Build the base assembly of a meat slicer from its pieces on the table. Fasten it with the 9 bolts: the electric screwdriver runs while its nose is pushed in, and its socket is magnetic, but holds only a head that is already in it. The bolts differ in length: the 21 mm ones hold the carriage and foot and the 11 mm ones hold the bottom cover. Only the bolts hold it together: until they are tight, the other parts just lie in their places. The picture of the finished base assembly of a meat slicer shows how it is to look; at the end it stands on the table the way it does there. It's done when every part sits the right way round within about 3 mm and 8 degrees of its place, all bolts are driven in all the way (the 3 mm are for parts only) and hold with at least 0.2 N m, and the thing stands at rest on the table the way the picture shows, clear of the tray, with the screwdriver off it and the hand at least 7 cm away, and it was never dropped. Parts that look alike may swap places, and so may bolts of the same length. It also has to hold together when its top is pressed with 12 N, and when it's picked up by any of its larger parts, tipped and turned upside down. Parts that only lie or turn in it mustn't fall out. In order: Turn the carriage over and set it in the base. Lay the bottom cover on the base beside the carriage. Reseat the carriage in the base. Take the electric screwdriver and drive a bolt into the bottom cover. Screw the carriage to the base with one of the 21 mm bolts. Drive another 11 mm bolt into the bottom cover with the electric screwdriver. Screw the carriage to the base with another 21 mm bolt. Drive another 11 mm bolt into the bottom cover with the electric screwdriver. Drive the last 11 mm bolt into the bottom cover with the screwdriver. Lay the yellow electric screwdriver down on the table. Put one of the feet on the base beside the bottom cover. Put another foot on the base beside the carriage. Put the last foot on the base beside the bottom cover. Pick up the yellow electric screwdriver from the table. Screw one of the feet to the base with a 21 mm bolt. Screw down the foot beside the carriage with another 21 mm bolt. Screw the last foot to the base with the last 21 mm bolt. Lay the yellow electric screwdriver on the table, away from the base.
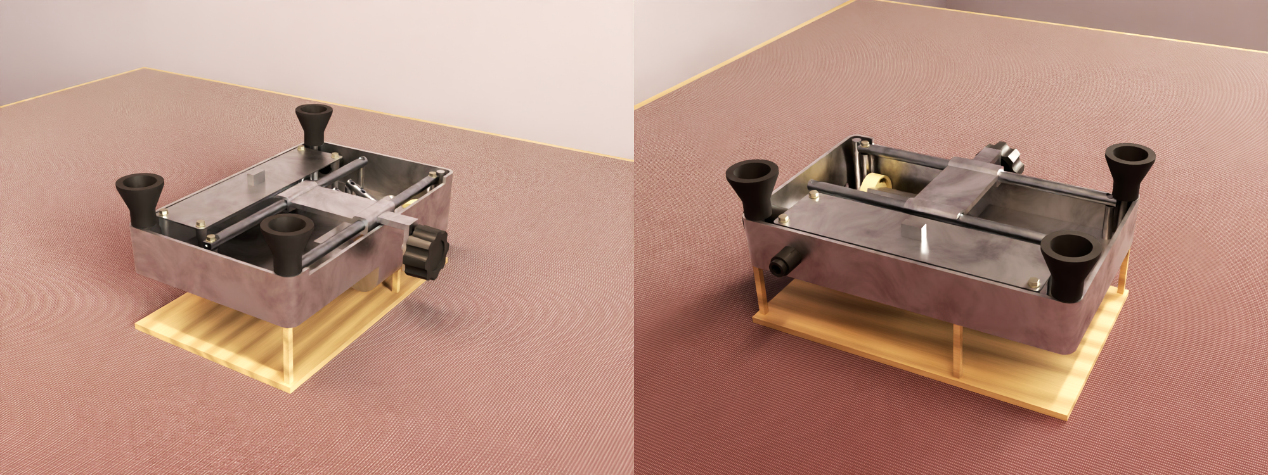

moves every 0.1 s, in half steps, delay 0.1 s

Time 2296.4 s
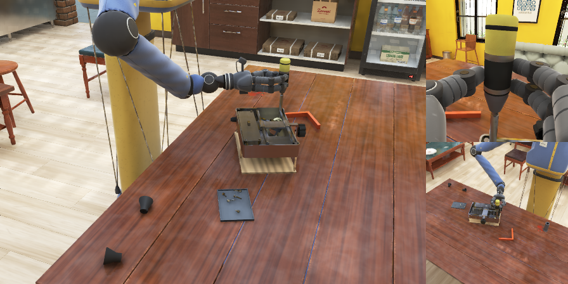C529 R562631605600496506506500400030t500474676i515527678m485527678e434570526

hold
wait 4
Re181644653
hold
Rt500520493
Rt500519493m500479493
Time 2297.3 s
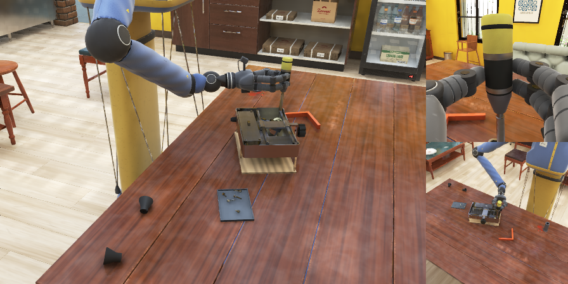C529 R564631609600496507507500400031t500475676i515527678m485530678e428575529

Rt500517494m500476493
R478500456i500481493
R478496456
R478492460
Rm500478493
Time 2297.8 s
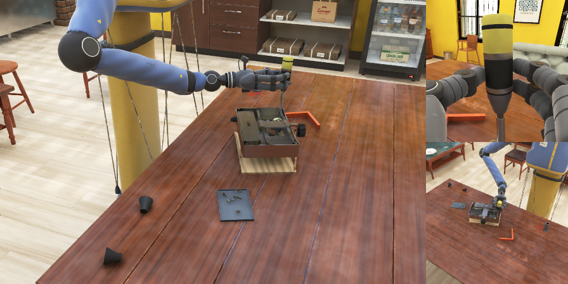C529 R564631608600496507507499400031t500475676i515527678m485529678e404586541

Rt500514495i500488496m500486496
Rt500506498i500498500m500498499
Rt500501499i500503501m500504500
Rt500500499i500504501m500505500
Rt500499499i500504500m500505500
